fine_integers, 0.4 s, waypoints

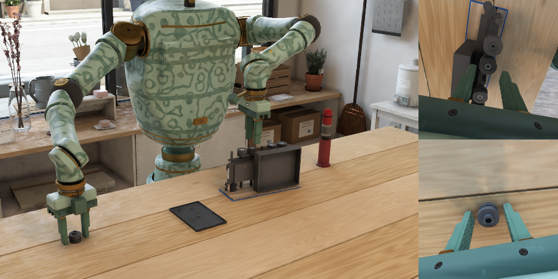R 487 -587 15, 0 0 -100, -12 99 0, 46. L 464 -14 164, 0 0 -100, -99 14 0, 37. Base. Camera 1655 -979 680, -78 53 -32, 56 83 1
48710,-58739,1487,-1911,31321,8,4588,46375,-1391,16383,-20609,23701,76,3689,0,0,0

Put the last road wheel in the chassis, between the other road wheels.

48679,-58764,1539,-1913,31310,-11,587,46363,-1406,16384,-20604,23702,73,3688,2,-2,0
